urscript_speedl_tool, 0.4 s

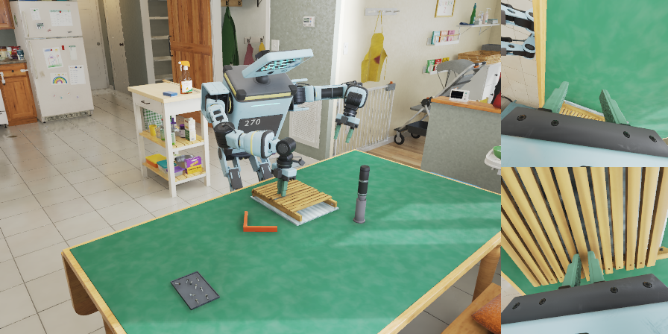R 133 741 1542, -6 100 -5, 59 0 -81, 15. L 468 623 1930, -27 94 -20, 72 6 -69, 59. Base. Camera 804, 0 37 93, 100 0 0

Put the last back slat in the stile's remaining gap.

speedl(in_tool([0.000, 0.007, 0.003, 0.00, 0.00, 0.00]), a=5) # right
rq_move(255) # right
speedl(in_tool([0.000, 0.000, 0.000, 0.00, 0.00, 0.00]), a=5) # left
rq_move(117) # left
set_base([0.000, 0.000, 0.000])
